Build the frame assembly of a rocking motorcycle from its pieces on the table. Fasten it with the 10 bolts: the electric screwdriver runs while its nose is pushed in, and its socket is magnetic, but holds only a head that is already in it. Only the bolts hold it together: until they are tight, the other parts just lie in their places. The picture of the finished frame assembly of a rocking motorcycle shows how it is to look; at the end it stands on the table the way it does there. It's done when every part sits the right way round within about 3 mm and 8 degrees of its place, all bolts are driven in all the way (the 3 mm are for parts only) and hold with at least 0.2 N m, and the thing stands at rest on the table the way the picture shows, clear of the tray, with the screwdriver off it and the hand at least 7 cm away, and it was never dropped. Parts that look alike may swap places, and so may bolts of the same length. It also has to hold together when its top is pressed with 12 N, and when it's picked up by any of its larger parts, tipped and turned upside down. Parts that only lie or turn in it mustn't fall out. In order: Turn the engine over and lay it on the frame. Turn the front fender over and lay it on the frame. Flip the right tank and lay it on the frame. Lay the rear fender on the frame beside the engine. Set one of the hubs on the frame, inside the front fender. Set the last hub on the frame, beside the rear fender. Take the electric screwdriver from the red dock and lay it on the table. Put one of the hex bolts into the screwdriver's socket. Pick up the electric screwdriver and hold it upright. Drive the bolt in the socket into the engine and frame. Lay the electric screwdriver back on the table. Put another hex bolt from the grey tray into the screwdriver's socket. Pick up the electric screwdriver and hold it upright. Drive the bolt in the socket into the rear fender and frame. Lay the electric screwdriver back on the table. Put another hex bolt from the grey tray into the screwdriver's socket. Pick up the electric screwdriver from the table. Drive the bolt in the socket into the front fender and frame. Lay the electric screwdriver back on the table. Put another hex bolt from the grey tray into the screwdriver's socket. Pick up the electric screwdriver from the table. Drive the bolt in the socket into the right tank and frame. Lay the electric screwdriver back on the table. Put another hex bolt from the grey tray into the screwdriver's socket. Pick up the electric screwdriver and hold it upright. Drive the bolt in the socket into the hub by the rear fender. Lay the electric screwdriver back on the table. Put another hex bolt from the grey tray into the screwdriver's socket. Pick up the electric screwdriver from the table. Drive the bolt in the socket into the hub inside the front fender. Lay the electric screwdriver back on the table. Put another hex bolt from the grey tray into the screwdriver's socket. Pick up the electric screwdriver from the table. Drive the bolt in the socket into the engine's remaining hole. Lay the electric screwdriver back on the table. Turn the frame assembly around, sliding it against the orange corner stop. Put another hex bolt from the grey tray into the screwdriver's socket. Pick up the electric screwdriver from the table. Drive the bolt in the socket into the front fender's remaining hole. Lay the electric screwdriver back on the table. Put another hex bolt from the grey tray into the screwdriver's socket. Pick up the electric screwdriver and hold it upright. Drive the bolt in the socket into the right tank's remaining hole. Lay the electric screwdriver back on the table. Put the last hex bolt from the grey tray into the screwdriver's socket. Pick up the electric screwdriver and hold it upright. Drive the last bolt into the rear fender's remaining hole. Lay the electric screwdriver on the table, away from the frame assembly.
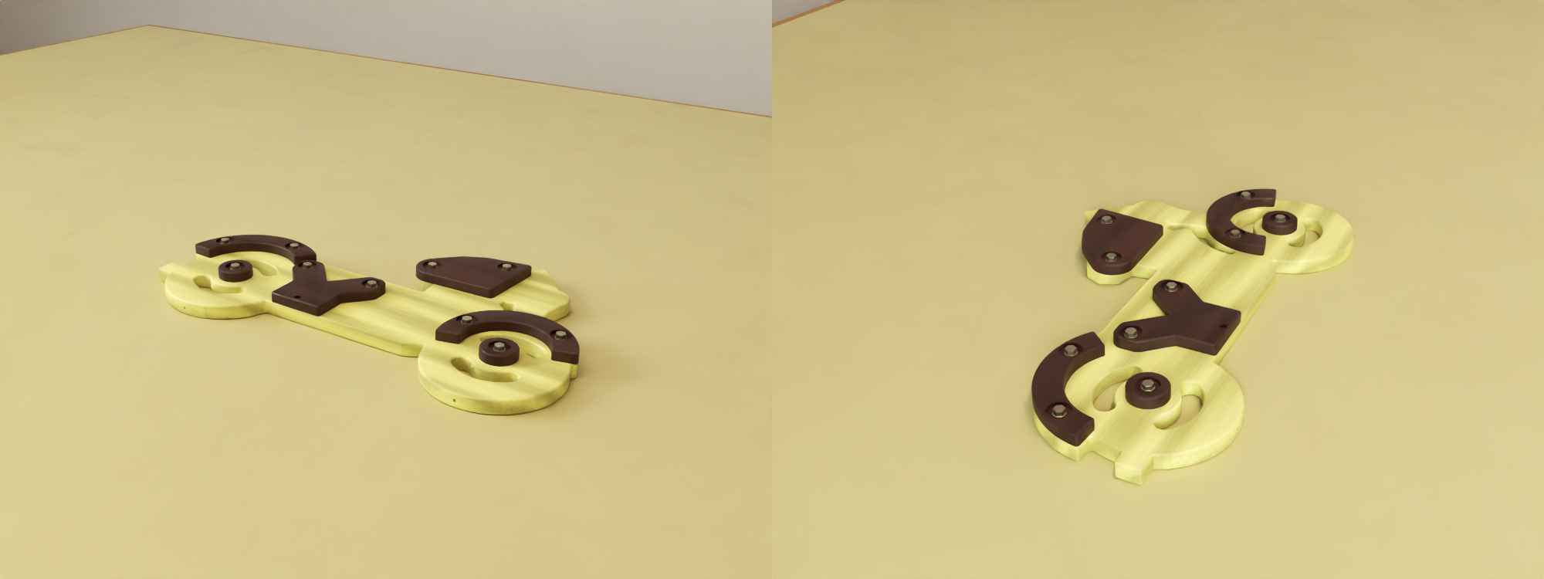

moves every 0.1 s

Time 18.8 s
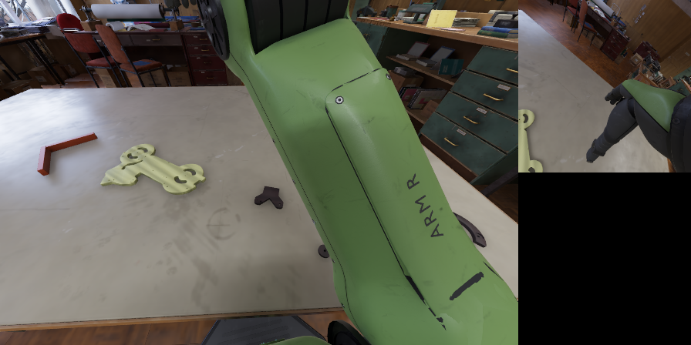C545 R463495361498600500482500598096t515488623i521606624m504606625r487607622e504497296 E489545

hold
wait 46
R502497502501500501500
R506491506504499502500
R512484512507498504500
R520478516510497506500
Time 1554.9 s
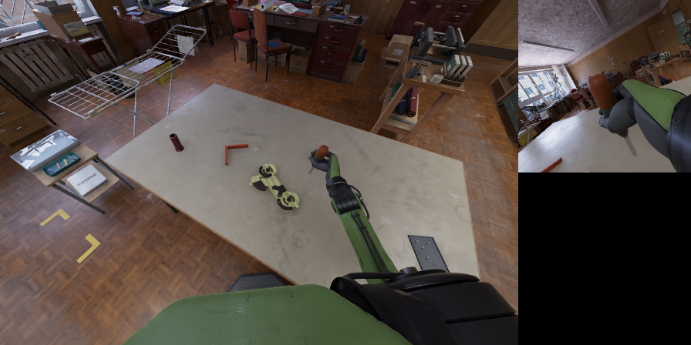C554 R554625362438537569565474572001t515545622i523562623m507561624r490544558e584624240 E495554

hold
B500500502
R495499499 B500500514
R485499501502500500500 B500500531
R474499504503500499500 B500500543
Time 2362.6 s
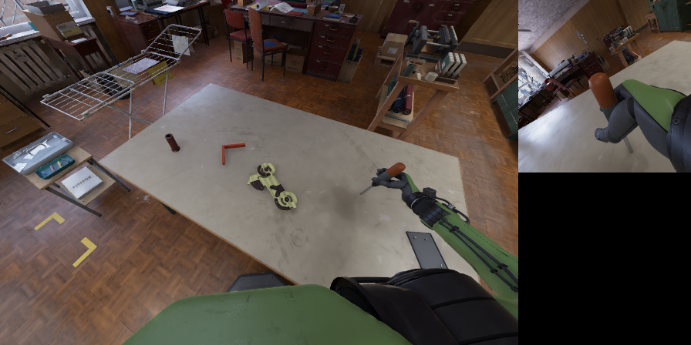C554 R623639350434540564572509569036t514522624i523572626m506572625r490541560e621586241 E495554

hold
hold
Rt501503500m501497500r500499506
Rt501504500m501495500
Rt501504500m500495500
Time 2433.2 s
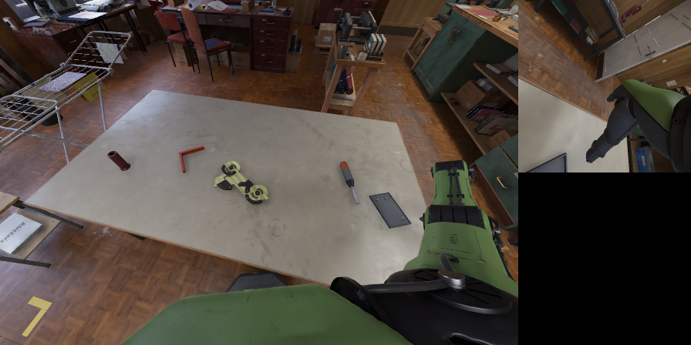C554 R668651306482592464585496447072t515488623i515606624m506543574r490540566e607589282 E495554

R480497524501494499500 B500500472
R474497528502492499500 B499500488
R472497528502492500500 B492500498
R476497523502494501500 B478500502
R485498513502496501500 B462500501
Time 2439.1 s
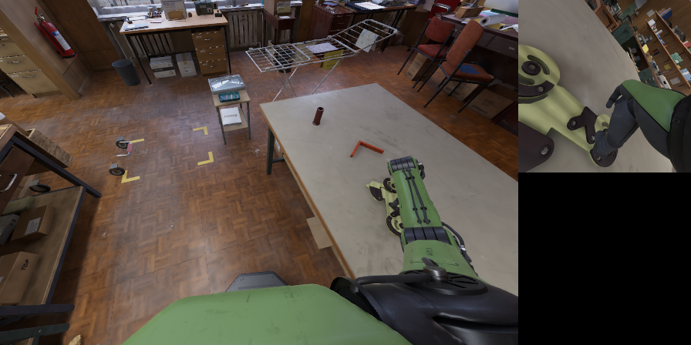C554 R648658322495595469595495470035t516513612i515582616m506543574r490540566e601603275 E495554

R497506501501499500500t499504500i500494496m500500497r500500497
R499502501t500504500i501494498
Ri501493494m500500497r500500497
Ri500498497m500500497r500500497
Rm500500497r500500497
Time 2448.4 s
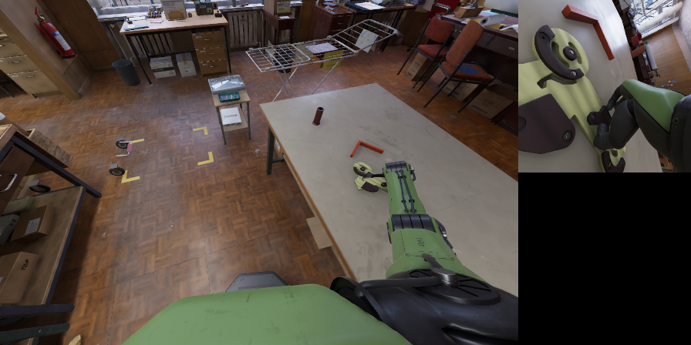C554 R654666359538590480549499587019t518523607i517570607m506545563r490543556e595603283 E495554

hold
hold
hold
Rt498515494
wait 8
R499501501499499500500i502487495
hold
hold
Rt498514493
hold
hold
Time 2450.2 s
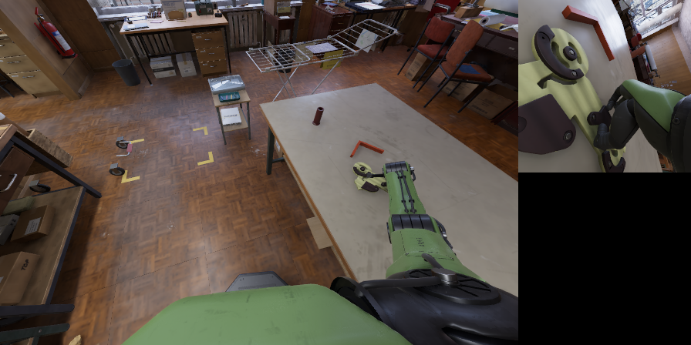C554 R654666359539590480548498587019t517523607i517570607m506545563r490543556e595603283 E495554

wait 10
Rt498513496i502488496
R499501500t499505498i501495499
Rt500499500i500501500
R500501500t500498500i500502500
Rt499496500i499503500
Rt498495501i499504500
Rt498494500i499505500m500499504r500498504
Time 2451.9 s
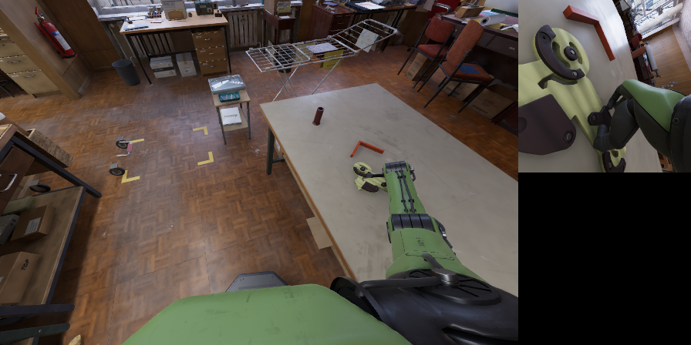C554 R654666359539590480548499588023t517521607i517573607m506545563r490543556e595603283 E495554

Rt498494500m500499506r500499505
Rt499494500i500502501m500500506r500499505
R500496499m500500506r500499505
R500491499500501499500m500500505r500499505
R500483500500501498500m500499504r500499504
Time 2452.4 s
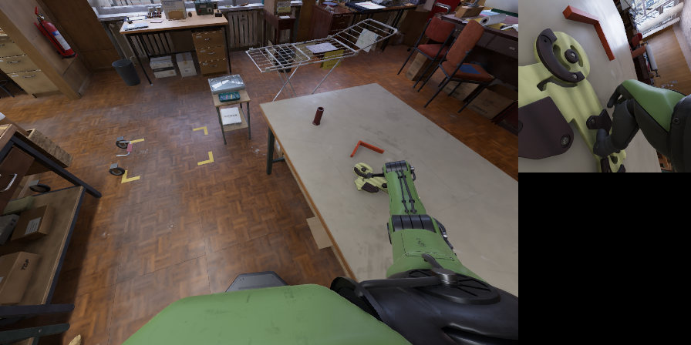C554 R654665358539590479549499587031t516514607i516577608m506544572r490541564e596603282 E495554

R499477501499501498500t500500499
R499475501498502498500m500500501
R500476500498502498500t500501499m500500501
R500484500498502499500
Rt499501499
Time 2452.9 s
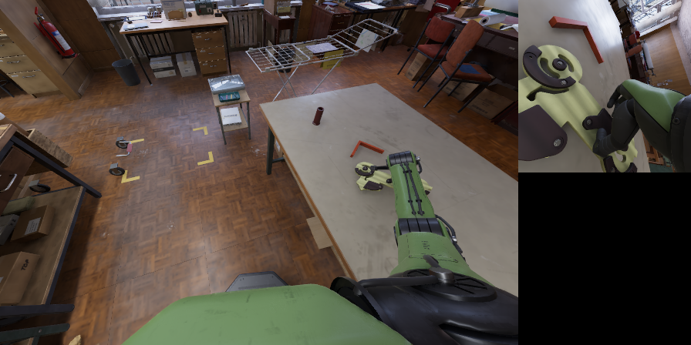C554 R654654358541588476551500586030t516516607i516577608m506543574r490540566e598602280 E495554

hold
hold
hold
hold
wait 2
Rt500500499
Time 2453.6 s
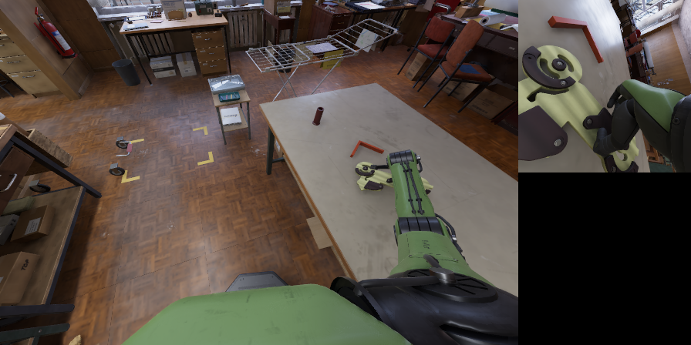C554 R654654358541588476551500586029t516517607i516577608m506543574r490540566e598602280 E495554

hold
hold
hold
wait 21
Rt500499500
hold
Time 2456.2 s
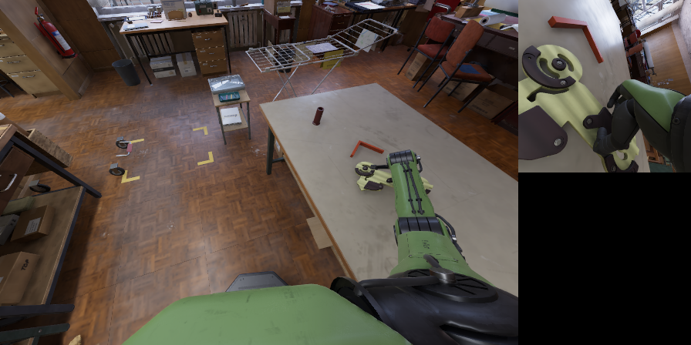C554 R654654358541588476551500586028t516517607i516577608m506543574r490540566e598602280 E495554

Rt499499500
hold
hold
hold
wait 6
Rt500501499
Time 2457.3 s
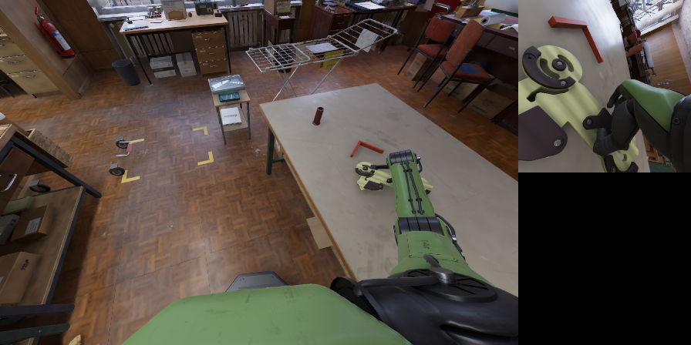C554 R654654358541588476551500586029t516516607i516577608m506543574r490540566e598602280 E495554

hold
hold
hold
hold
R499499500t499499500
hold
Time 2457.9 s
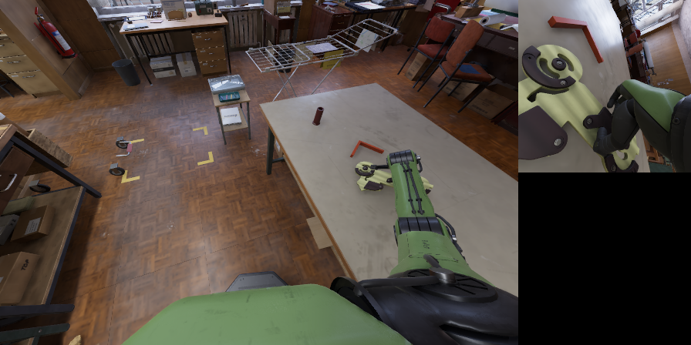C554 R654654358541588476551500586028t516517607i516577608m506543574r490540566e598602280 E495554

hold
hold
R500499500
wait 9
Rt500500499
hold
hold
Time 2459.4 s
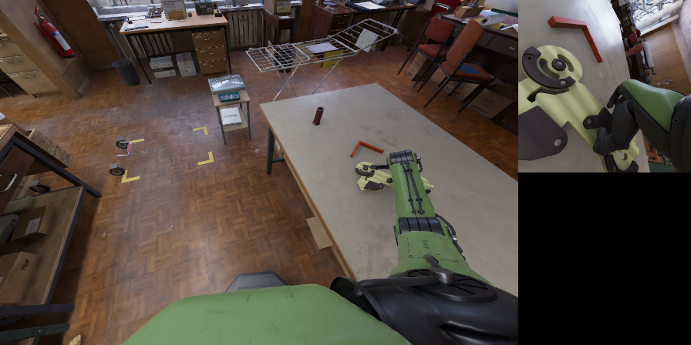C554 R654654358541588476551500586028t516517606i516577608m506543574r490540566e598602280 E495554

hold
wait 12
Rt500499500
hold
Rt499499500
hold
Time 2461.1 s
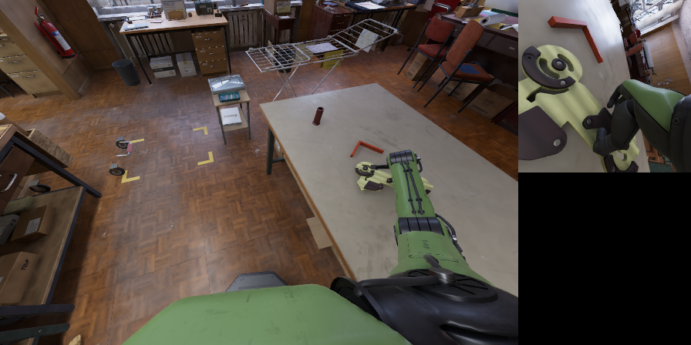C554 R654654358541588476551500586029t516516607i516577608m506543574r490540566e598602280 E495554

hold
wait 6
Rt500501500
hold
hold
Rt499500499
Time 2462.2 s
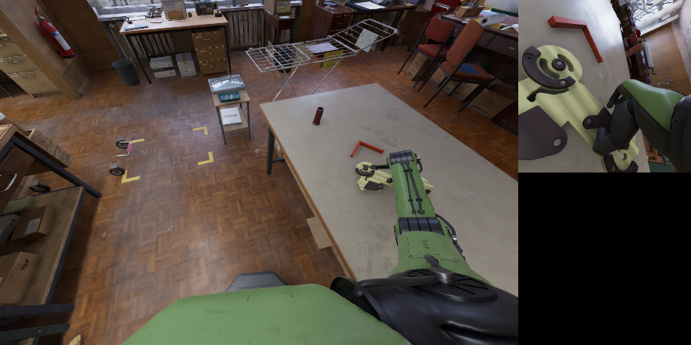C554 R654654358541588476551500586028t516517607i516577608m506543574r490540566e598602280 E495554

hold
Rt499500499
hold
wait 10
Rt500499500
hold
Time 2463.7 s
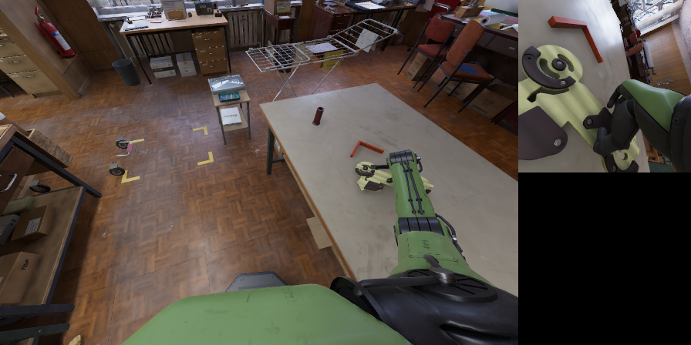C554 R654654358541588476551500586029t516517607i516577608m506543574r490540566e598602280 E495554

hold
hold
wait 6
Rt500501500
hold
hold
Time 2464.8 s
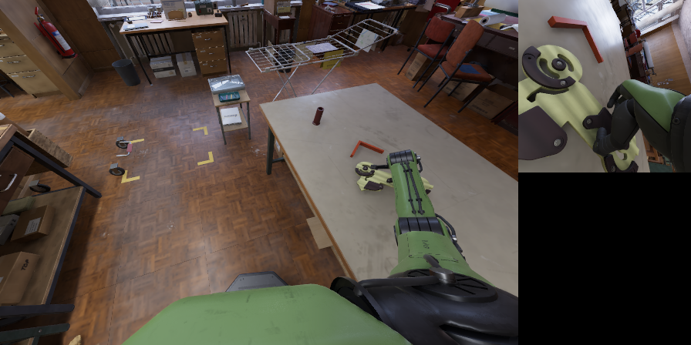C554 R654654358541588476551500586029t516517607i516577608m506543574r490540566e598602280 E495554

hold
Rt499500499
hold
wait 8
Rt500499500
R500501501
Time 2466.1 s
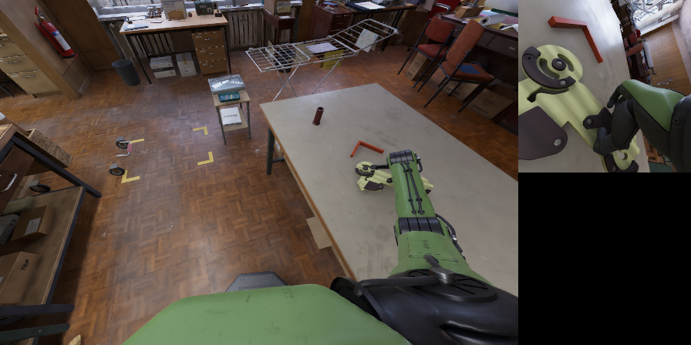C554 R654654358541588476551500586029t516517607i516577608m506543574r490540566e598602280 E495554

R500504501500499500500
R500506501501499500500
R499507500
R499508500501500501500
R499508500501499501500
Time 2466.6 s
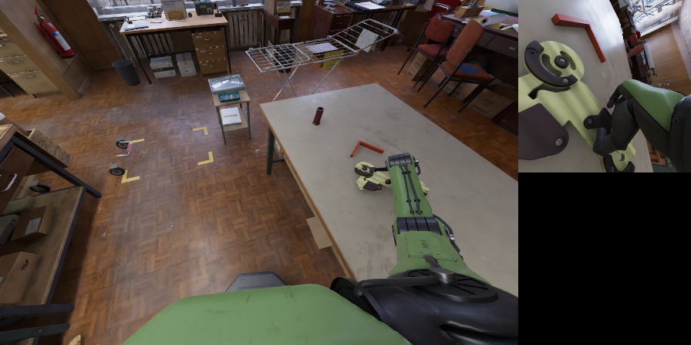C554 R654657359540589477550499586029t516516607i516577608m506543574r490540566e597602281 E495554

R500507500t499500499
R500507500501499500500
R499507500
R499508500500499501500
R500507500
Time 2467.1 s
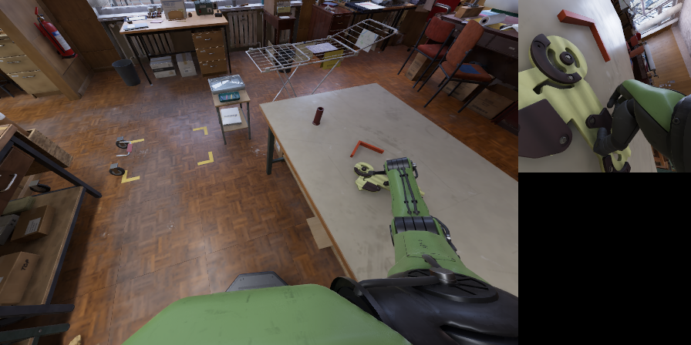C554 R654662359540589479549499587028t516517607i516577608m506543574r490540566e596603281 E495554

R500506501
R499506501501500501500
R499507500
R499506500
R500505500
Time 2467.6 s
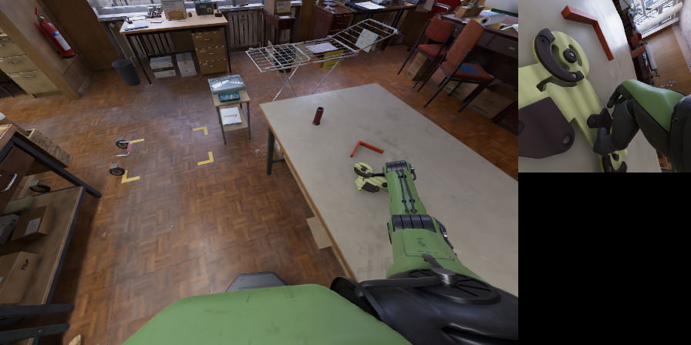C554 R654666359539590480549499587028t516517607i516577608m506543574r490540566e595603282 E495554

R500503500500499500500t501500500
R499501500
hold
hold
hold
hold
hold
R500500500
hold
hold
hold
hold
hold
Rt499500500
hold
hold
hold
hold
hold
hold
hold
hold
hold
hold
hold
hold
hold
hold
hold
Rt499500500
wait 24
Rt499501500
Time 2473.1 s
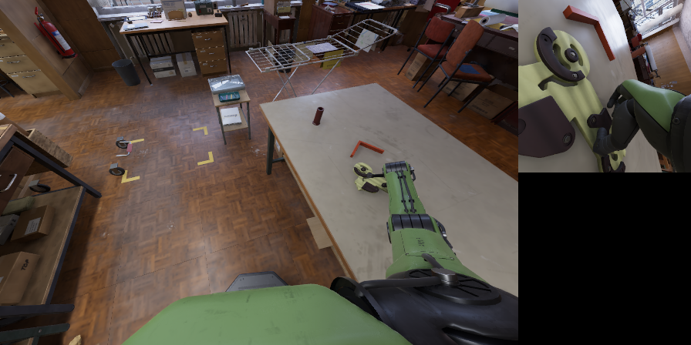C554 R654666359539590480548499588029t516517607i516577608m506543574r490540566e595603283 E495554

hold
hold
Rt499500500
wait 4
R500501500
R500502500
hold
R500503500t500499500
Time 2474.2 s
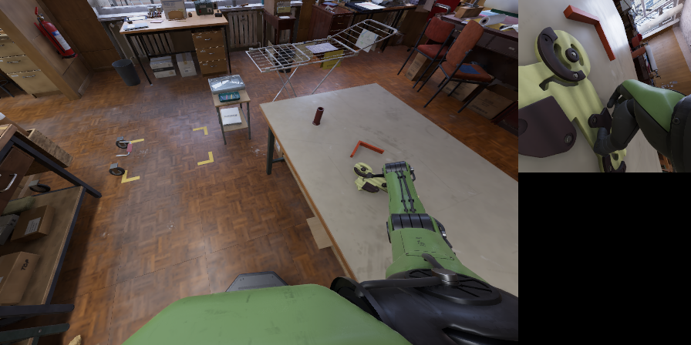C554 R654666359539590480548499588028t515517607i516577608m506543574r490540566e595603283 E495554

R500503500500500501500
Rt501498500i500501500
R500503500
hold
Rt502498500
hold
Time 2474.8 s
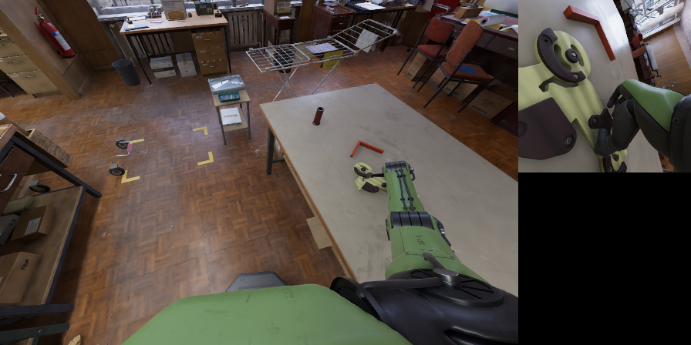C554 R654667359538590480548499588030t514516607i516578608m506543574r490540566e595602284 E495554

hold
Rt503498501
hold
Rt504498501
Rt504498500
Rt505498500
hold
R499503497
Rt505498500
R499502496500500500500
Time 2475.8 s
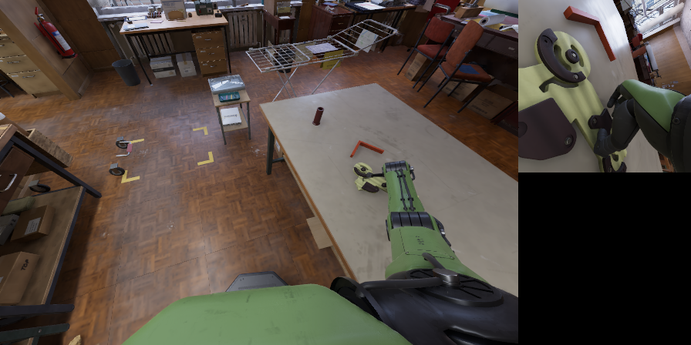C554 R654666359538590480548499588030t515516607i516578608m506543574r490540566e595602284 E495554

R499501497
R499501497t505498500
R499501497
R500500497500500500500
R500500497t502498500
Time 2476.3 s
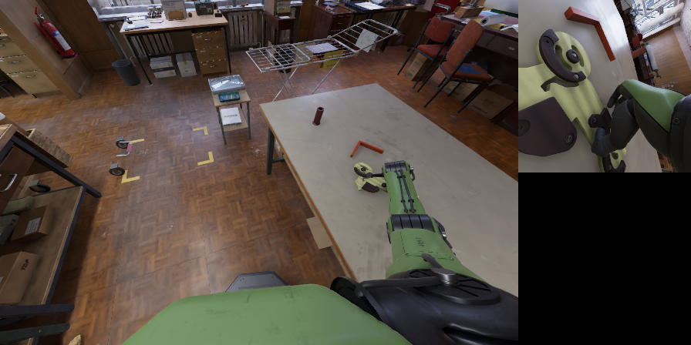C554 R653666359539590479548499588031t519515607i516578608m506543574r490540566e595603283 E495554

R500500498
R500499498500500500500t500499500
R500498498
Rt499500500
R500497499501500500500t498501500
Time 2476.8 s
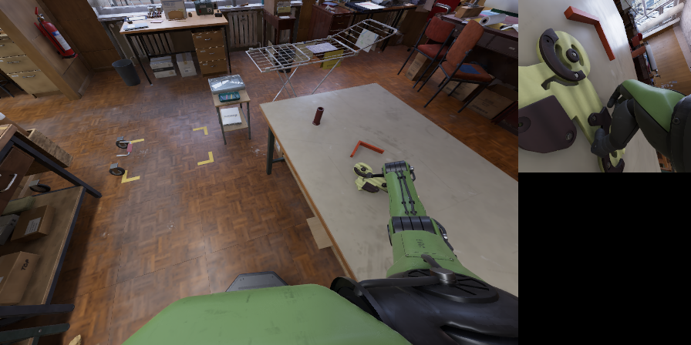C554 R653665358539590479548499587032t518514607i516578608m506543574r490540566e595604281 E495554

R499497499t497501500
R499497499500500500500
R500497500
R500498500500500500500
R500499500
hold
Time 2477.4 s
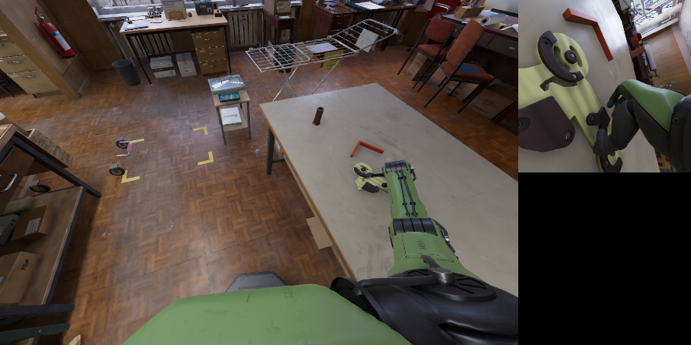C554 R653664358539590479549499587031t516515607i516578608m506543574r490540566e596604280 E495554

hold
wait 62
R500497500t500501500
R500488500500502499500
R500481499500504499500
R499484497501508502500
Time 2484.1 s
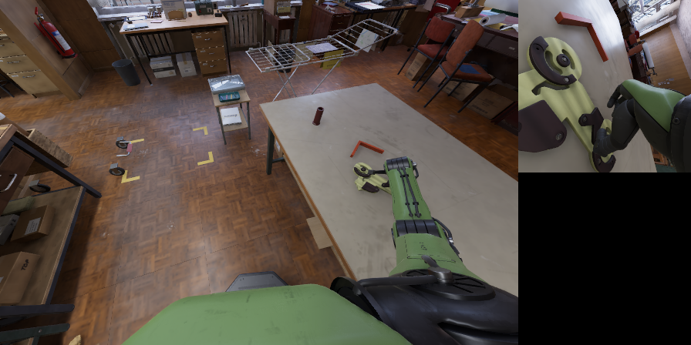C554 R653659357539589478552498585030t516516607i516578608m506543574r490540566e597603279 E495554

R499493494502513504500
R498498492504516506500
R498499492504517506500
R498499491504517505500
R498499491503517505500
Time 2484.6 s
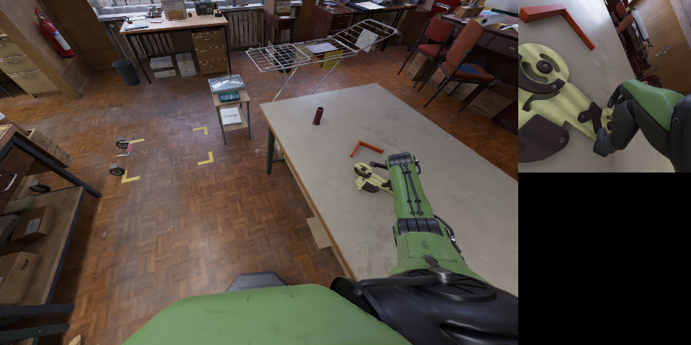C554 R652658353523594475574499567030t516516607i516578608m506543574r490540566e598602280 E495554

R497500491503517505500
R497500492504517504500
R497500491504517504500
R497499491503517503500
R497499491503517503500
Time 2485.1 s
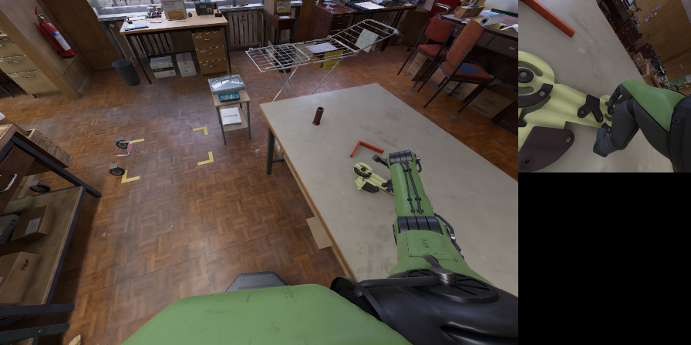C554 R650658349508597476591502541030t516516607i516578608m506543574r490540566e598602281 E495554

R497499492504517502500
R498499492504517502500
R498499491503517502500
R498499491503518501500
R497499491503518501500
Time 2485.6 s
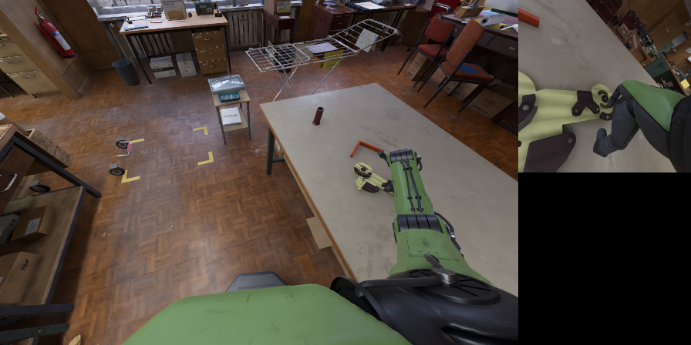C554 R649658345499598482599503510030t516516607i516578608m506543574r490540566e598601282 E495554

R497498491503517500500
R497498491502516500500
R498498492502514500500
R498499494502512500500
hold
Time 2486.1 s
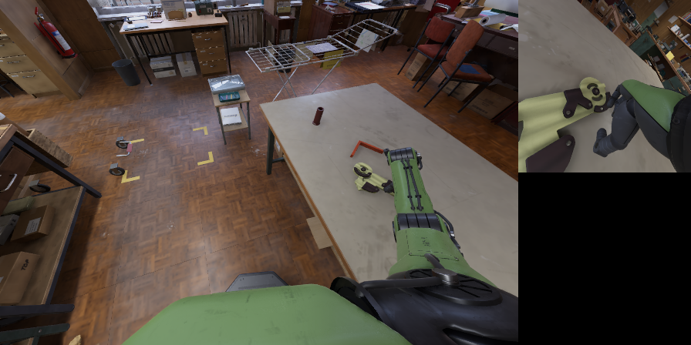C554 R647657342495599487599503486030t516516607i516578608m506543574r490540566e597601282 E495554

R499499499500502500500
hold
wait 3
B500500501
R497500502500499500500 B500500510
R489499509501497501500 B500500526
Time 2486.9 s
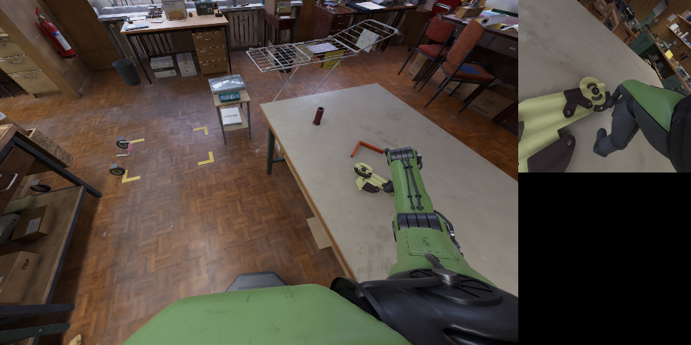C554 R647657342495599487599503485030t516516607i516578608m506543574r490540566e597601283 E495554

R477498519502494503500 B500500544
R471497524503492503500 B500500555
R475497520503493503500 B500500555
B500500543
R507500494500502499500 B500500524
